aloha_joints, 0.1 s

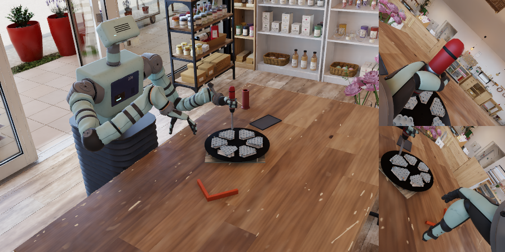R joints 71 49 -36 110 94 -101 60, 541 -100 217, 1 0 -100, 82 57 1, 81, tips 13 -11 103, 18 87 105, 3 89 105. L joints 16 22 6 118 40 -41 101, 577 243 191, 64 -77 0, -76 -64 8, 0, tips 29 -53 86, 16 -31 58, 4 -30 57. Torso joints 184. Base. Camera 1442 -1170 1007, -55 68 -48, 80 60 -7
[0.286, 0.385, 0.108, 2.065, 0.697, -0.713, 1.764, 0.00, 0.029, -0.053, 0.086, 0.016, -0.031, 0.058, 0.004, -0.030, 0.057, 1.244, 0.861, -0.626, 1.919, 1.642, -1.761, 1.051, 1.00, 0.013, -0.011, 0.103, 0.018, 0.087, 0.105, 0.003, 0.089, 0.105, 0.184, 0.000, 0.000, 0.000]

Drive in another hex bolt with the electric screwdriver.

[0.289, 0.382, 0.109, 2.068, 0.695, -0.724, 1.768, 0.00, 0.028, -0.056, 0.085, 0.018, -0.038, 0.048, 0.005, -0.038, 0.048, 1.244, 0.860, -0.625, 1.918, 1.642, -1.760, 1.050, 1.00, 0.013, -0.011, 0.103, 0.018, 0.089, 0.104, 0.003, 0.089, 0.105, 0.184, 0.000, 0.000, 0.000]
